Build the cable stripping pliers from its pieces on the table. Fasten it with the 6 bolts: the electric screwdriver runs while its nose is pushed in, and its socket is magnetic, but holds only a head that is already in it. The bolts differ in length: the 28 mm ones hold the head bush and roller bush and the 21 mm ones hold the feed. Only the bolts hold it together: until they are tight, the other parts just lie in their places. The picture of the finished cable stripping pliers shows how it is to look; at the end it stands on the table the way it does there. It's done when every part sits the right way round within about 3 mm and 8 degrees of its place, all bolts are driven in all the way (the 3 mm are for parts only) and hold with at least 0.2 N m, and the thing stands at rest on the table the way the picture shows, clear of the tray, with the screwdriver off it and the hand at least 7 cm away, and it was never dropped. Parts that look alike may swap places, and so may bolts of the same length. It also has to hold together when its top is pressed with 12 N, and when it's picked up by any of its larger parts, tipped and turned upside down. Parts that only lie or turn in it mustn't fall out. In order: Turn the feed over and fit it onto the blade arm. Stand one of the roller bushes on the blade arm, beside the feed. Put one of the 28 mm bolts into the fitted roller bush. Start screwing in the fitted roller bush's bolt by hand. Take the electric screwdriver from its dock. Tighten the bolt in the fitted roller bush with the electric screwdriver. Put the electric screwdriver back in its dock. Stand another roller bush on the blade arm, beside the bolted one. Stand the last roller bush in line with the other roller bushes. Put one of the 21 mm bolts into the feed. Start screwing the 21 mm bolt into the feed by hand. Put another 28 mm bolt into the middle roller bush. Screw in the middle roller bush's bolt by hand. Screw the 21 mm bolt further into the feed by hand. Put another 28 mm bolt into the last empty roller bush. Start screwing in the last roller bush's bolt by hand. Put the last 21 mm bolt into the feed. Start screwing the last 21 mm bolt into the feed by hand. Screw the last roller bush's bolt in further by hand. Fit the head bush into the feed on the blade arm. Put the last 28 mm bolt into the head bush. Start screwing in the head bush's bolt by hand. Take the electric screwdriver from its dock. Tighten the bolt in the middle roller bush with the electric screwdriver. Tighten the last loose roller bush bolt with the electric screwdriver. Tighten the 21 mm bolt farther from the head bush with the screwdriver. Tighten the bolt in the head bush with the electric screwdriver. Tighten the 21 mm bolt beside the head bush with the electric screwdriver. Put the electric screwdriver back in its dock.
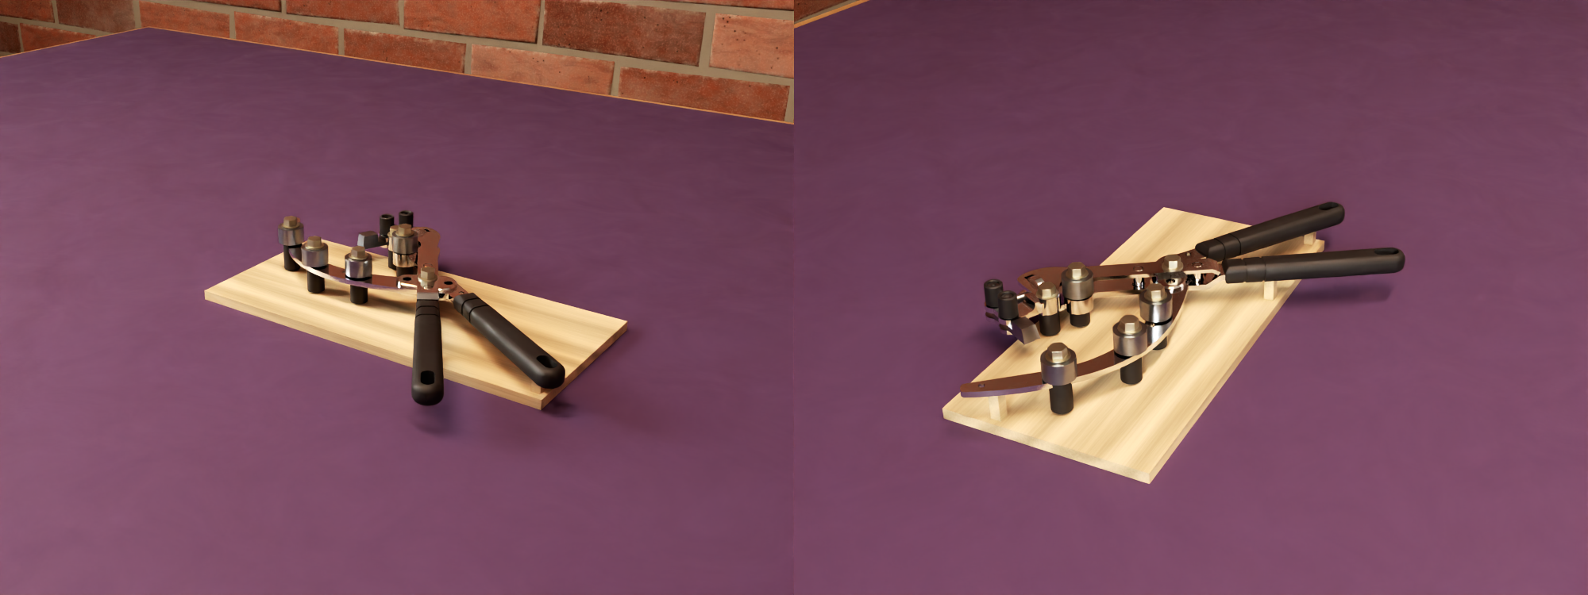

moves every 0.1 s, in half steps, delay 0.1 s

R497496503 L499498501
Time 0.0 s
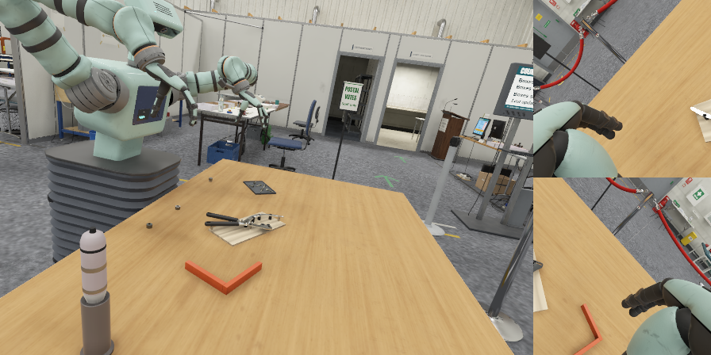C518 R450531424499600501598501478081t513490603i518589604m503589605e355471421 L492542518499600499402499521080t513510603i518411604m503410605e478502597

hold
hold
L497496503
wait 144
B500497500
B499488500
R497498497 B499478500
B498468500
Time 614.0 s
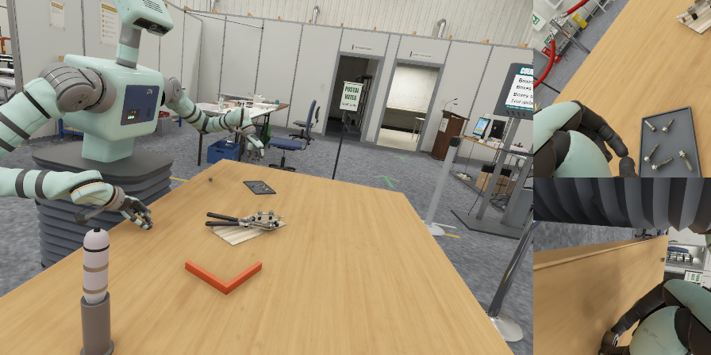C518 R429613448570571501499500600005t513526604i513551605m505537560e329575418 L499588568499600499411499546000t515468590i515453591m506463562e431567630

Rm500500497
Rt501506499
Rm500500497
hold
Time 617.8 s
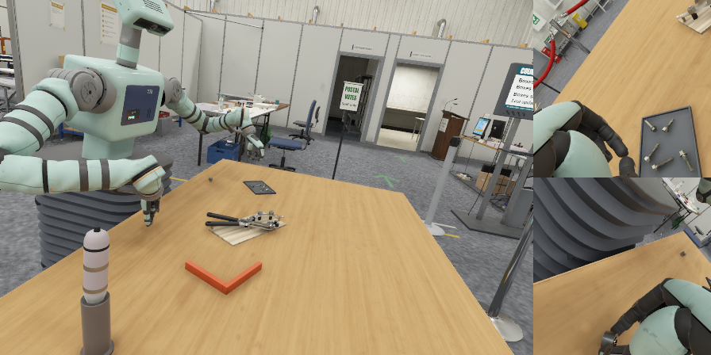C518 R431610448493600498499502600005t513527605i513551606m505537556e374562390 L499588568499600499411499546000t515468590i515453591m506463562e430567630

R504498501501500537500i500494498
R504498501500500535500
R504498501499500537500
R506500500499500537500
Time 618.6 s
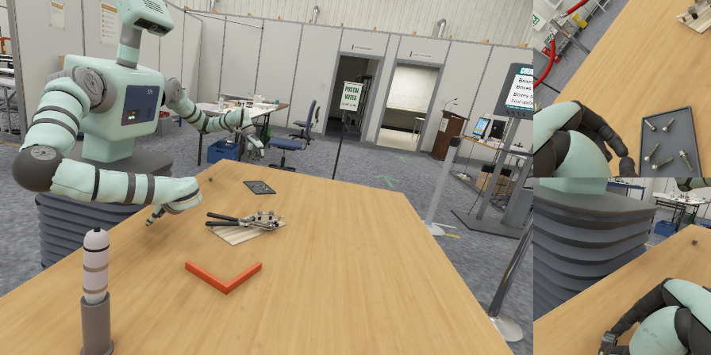C518 R432611448437578498498501600005t513527604i513551605m505537556e400559393 L499588568499600499411499546000t515468590i515453591m506463562e430567631

R499508501499500518500
R499508501
R499506501
R497504500500500500500t501505499
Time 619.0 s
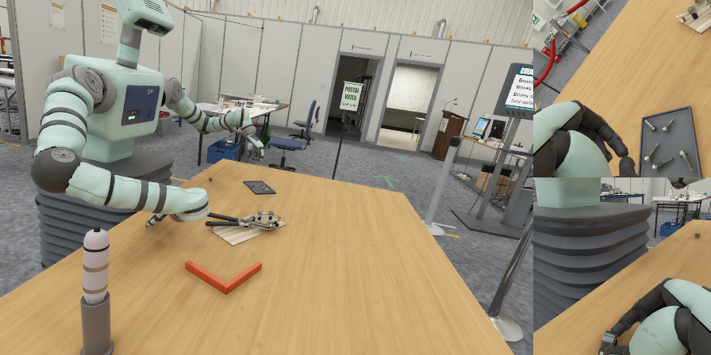C518 R432612448429570498498502600005t513527604i513551605m505537556e403561395 L499588568499600499411499546000t515468590i515453591m506463562e430567631

Rt500502500i500498500
Rt500499500i500501500
Ri500501500
Rt500498500i500502500
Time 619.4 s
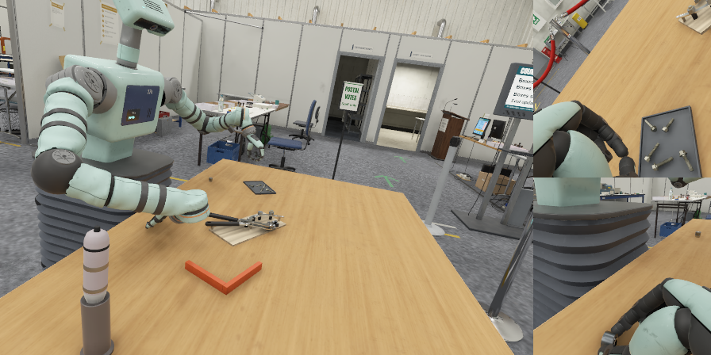C518 R432613448429570498498501600006t513526605i513552606m505537556e403561395 L499588568499600499411499546000t515468590i515453591m506463562e430567631

Rt500498500i500502500
Rt500496500i500504500
Ri500505500m500500502
Rm500501503
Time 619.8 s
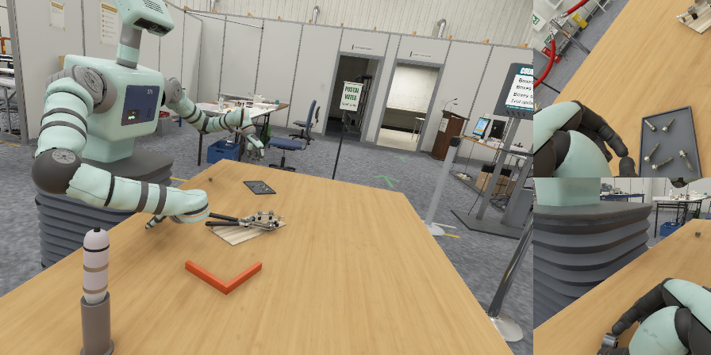C518 R432613448429570498498502600011t513523604i513555606m505537556e403561395 L499588568499600499411499546000t515468590i515453591m506463562e430567631

Ri500502500m500500503
Rm500501503
Rm500500502
R500494500500500497500m500500502
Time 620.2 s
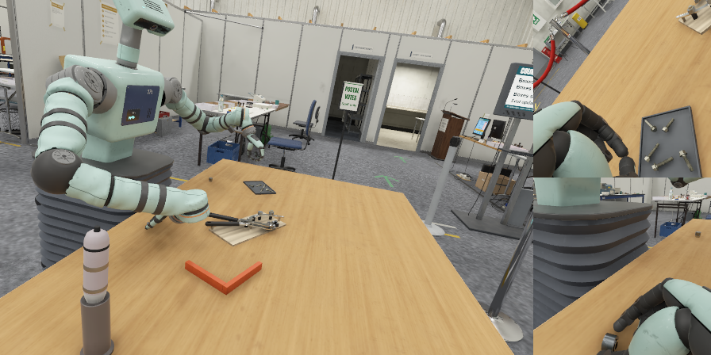C518 R432613448429570498498502600014t513521604i513558606m505537560e403561395 L499588568499600499411499546000t515468590i515453591m506463562e430567631

R497492500501500487500
R496492499501500476500m500500502
R494494500499500469500e461506489
R493494499500500465500m500500501
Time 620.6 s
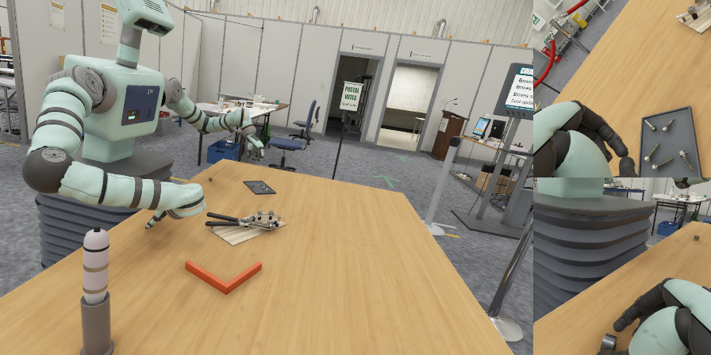C518 R432612448441581497498502600014t513521604i513558606m505537562e397561393 L499588568499600499411499546000t515468590i515453591m506463562e430567631

R493496499501500463500
R493496499501500463500
R492496500501500463500
R492496500501500463500
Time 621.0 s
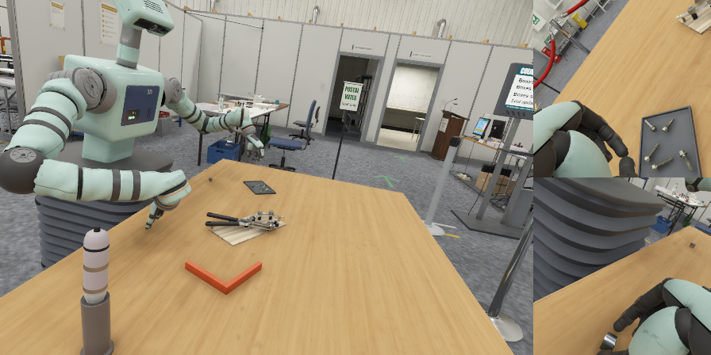C518 R432612448467594498499502600014t513521604i513558606m505537562e385561390 L499588568499600499411499546000t515468590i515453591m506463562e430567631

R492496500500500465500
R492498500500500465500
R492498500501500463500
R492498500501500463500e435514511
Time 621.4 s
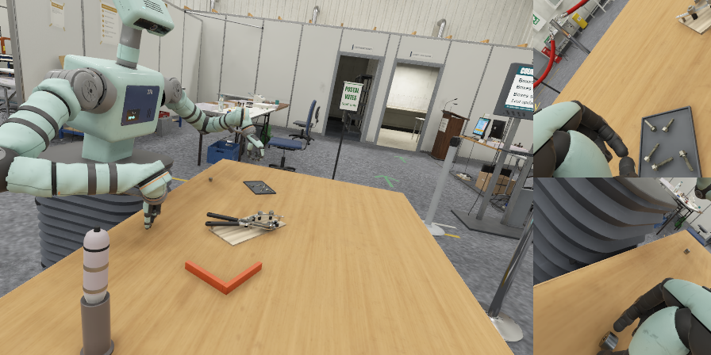C518 R431612448494600499499501600014t513521604i513558606m505537562e373562390 L499588568499600499411499546000t515468590i515453591m506463562e430567631

R490498499501500463500
R490498499500500465500
R492500500500500465500
R492500500500500462500
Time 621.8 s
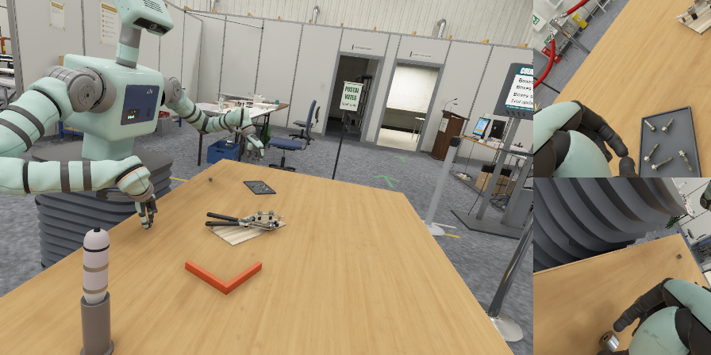C518 R430611447522598499499501600014t513521604i513558606m505537562e357565394 L499588568499600499411499546000t515468590i515453591m506463562e430567630

R492500500500500462500e427528541
R493502502501500463500
R493502502501500463500
R493502502499500463500
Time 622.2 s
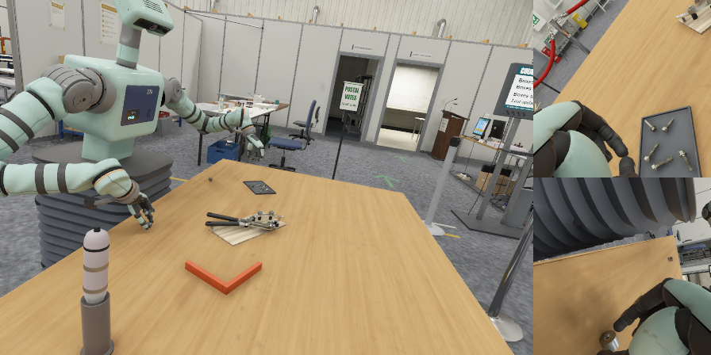C518 R430612448549587501499500600014t513521604i513558606m505537562e341571404 L499588568499600499411499546000t515468590i515453591m506463562e430567630

R493502502500500465500
R494502500500500465500
R496502499500500473500
R496502499499500486500
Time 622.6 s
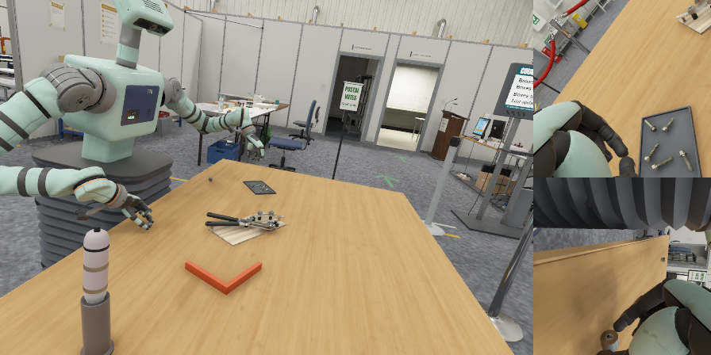C518 R429612448569573501499500600014t513521604i513558606m505537562e330574415 L499588568499600499411499546000t515468590i515453591m506463562e431567630

R497500500
R499498501
hold
hold
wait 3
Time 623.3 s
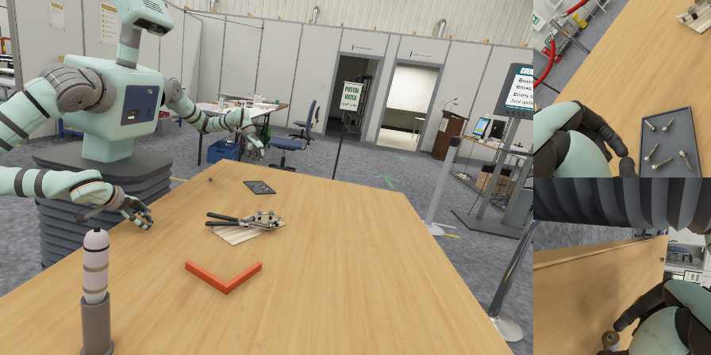C518 R429612448570571500499500600014t513521604i513558606m505537562e329574416 L499588568499600499411499546000t515468590i515453591m506463562e431567630

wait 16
R497500500
hold
hold
R500498500t500501500i500497500
Rt500505500i500493500
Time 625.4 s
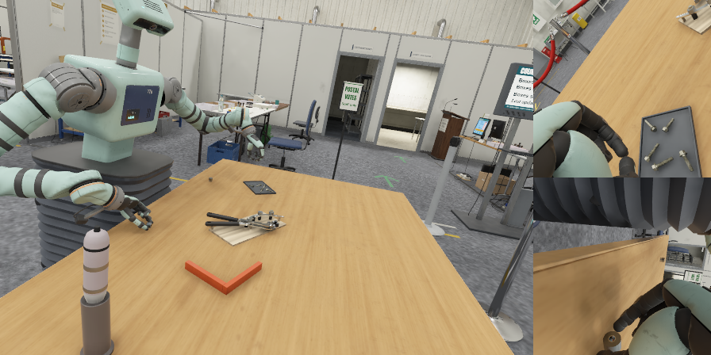C518 R429612448570571500499500600013t513521604i513558606m505537562e329574416 L499588568499600499411499546000t515468590i515453591m506463562e431567630

hold
Ri500493500
Rt500504500i501493500
Rt500502500i501496499
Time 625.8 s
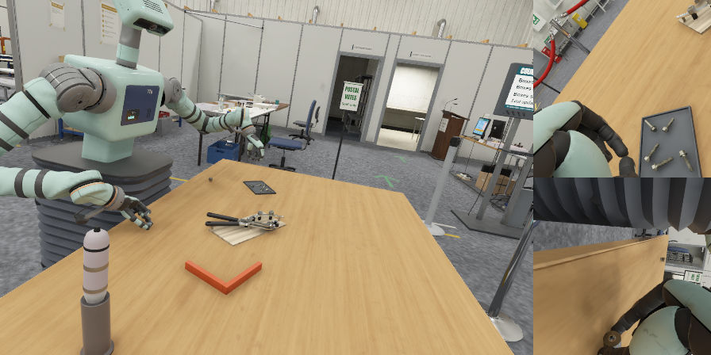C518 R429612448570571500499500600007t513525605i513551606m505537562e329574416 L499588568499600499411499546000t515468590i515453591m506463562e431567630

Rt500506498i501493497m500500499
Ri501494497m500500497
Rt500509498i501492498
Rt500508498m500500497
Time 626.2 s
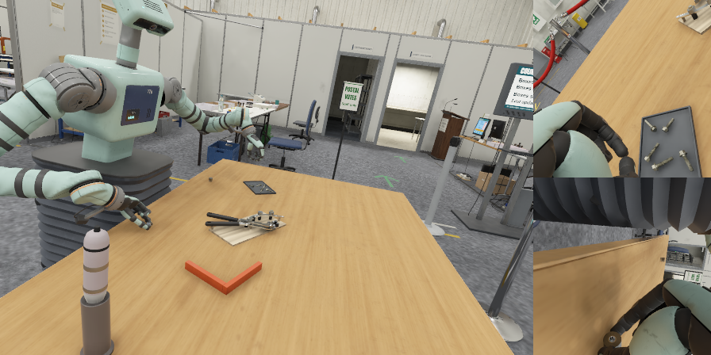C518 R429612448570571500499500600006t513525604i513550606m506537560e329574416 L499588568499600499411499546000t515468590i515453591m506463562e431567630

Rm500500497
hold
Rm500500498
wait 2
Rm500500499
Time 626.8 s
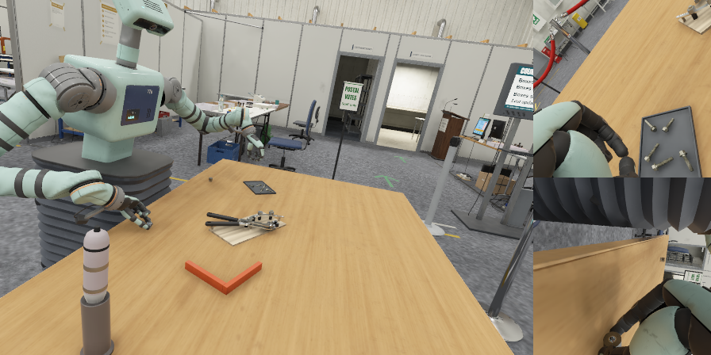C518 R429612448570571500499500600005t513526605i513550606m506537556e329574416 L499588568499600499411499546000t515468590i515453591m506463562e431567630

hold
Rt501507499
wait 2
Rt501508498
hold
